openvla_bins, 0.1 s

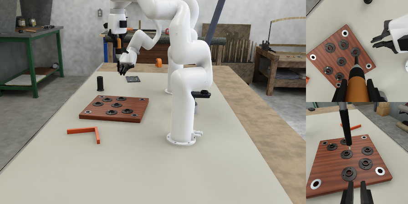R -179 -186 1673, -26 76 -59, -95 -9 30, 11. L -190 -324 1521, -2 94 34, 67 -24 70, 31. Camera 565, 2 -94 -34

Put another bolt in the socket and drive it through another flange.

129 126 141 136 139 123 32 130 139 118 128 128 128 56
